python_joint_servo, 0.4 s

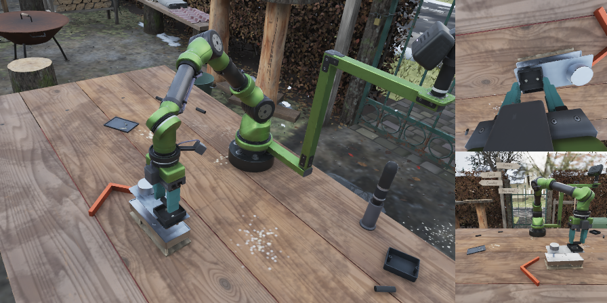R joints 9 40 48 81 -55 86 13, 447 177 152, 0 -1 -100, 6 -100 1, 48. Camera 760 763 756, -53 -63 -56, -79 60 7
arm.servo_j([0.149, 0.692, 0.830, 1.420, -0.960, 1.500, 0.229])
arm.gripper.move(0.048)

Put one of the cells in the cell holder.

arm.servo_j([0.151, 0.694, 0.830, 1.428, -0.958, 1.485, 0.237])
arm.gripper.move(0.038)
